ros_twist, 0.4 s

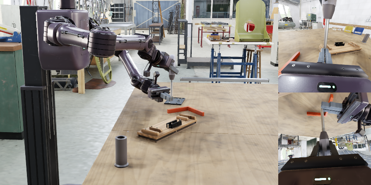R 550 36 986, 56 63 -54, -75 67 0, 29. L 538 38 850, 59 -80 -10, -81 -59 0, 2. Base. Camera 560 -1653 1265, -10 97 -22, 99 10 0

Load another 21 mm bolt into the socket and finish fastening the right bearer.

right_twist: {linear: {x: -0.001, y: -0.003, z: -0.004}, angular: {x: 0.00, y: 0.00, z: 0.00}}
right_gripper: {position: 0.000}
left_twist: {linear: {x: 0.000, y: 0.000, z: 0.000}, angular: {x: 0.00, y: 0.00, z: 0.00}}
left_gripper: {position: 0.000}
cmd_vel: {linear: {x: 0.000, y: 0.000}, angular: {z: 0.000}}
